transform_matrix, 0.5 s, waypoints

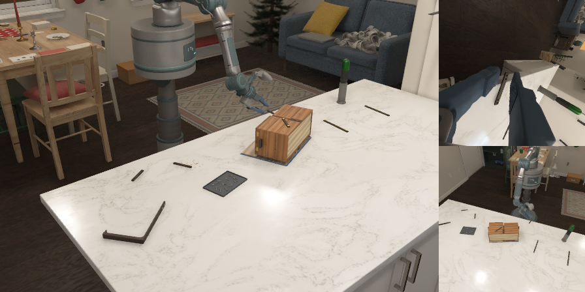R 628 -152 791, 40 63 -66, 36 56 75, 24. Base. Camera 1179 -2177 1674, -32 82 -47, 93 36 -1
matrix: -0.839 0.365 0.404 0.628 0.545 0.555 0.629 -0.152 0.005 0.748 -0.664 0.791; gripper: 0.024
base: 0.000 0.000 0.000

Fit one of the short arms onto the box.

matrix: -0.839 0.364 0.405 0.644 0.545 0.564 0.621 -0.129 -0.002 0.741 -0.671 0.768
